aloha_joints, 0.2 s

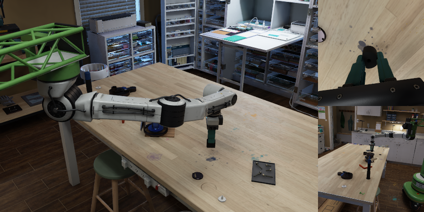R joints 65 84 -97 56 -91 81 -126, 844 -341 100, 0 0 -100, 89 46 0, 28. Torso joints 380. Base. Camera -349 -825 896, 76 48 -44, 53 -85 -2
[1.139, 1.469, -1.697, 0.980, -1.585, 1.407, -2.202, 0.30, 0.380, 0.000, 0.000, 0.000]

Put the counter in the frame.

[1.094, 1.514, -1.678, 1.030, -1.563, 1.450, -2.113, 0.00, 0.380, 0.000, 0.000, 0.000]
